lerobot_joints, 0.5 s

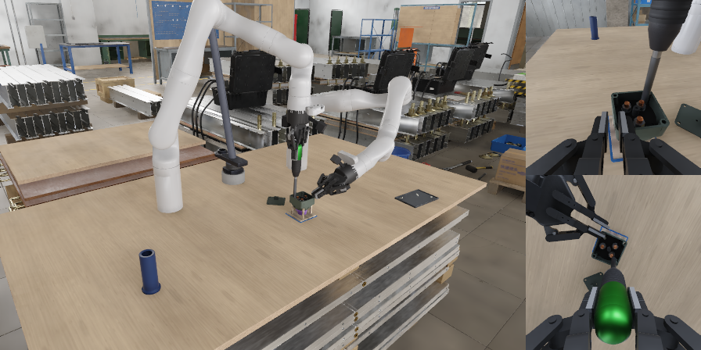R joints 58 24 19 90 -8 67 -18, 385 -6 239, 1 0 -100, 34 -94 0, 32. L joints -36 78 -57 106 -18 32 120, 446 53 93, -16 -91 -37, -98 17 0, 12. Camera 1218 -855 645, -71 59 -38, 64 77 1
{"right_j1.pos": 57.8, "right_j2.pos": 23.7, "right_j3.pos": 18.6, "right_j4.pos": 90.4, "right_j5.pos": -7.6, "right_j6.pos": 66.8, "right_j7.pos": -18.0, "right_grip.pos": 38, "left_j1.pos": -35.5, "left_j2.pos": 77.8, "left_j3.pos": -57.4, "left_j4.pos": 106.4, "left_j5.pos": -17.7, "left_j6.pos": 32.3, "left_j7.pos": 120.2, "left_grip.pos": 14}

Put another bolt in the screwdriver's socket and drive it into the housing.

{"right_j1.pos": 57.8, "right_j2.pos": 23.7, "right_j3.pos": 18.5, "right_j4.pos": 91.5, "right_j5.pos": -7.6, "right_j6.pos": 65.4, "right_j7.pos": -18.0, "right_grip.pos": 27, "left_j1.pos": -35.5, "left_j2.pos": 77.8, "left_j3.pos": -57.3, "left_j4.pos": 106.4, "left_j5.pos": -17.6, "left_j6.pos": 32.3, "left_j7.pos": 120.3, "left_grip.pos": 14}
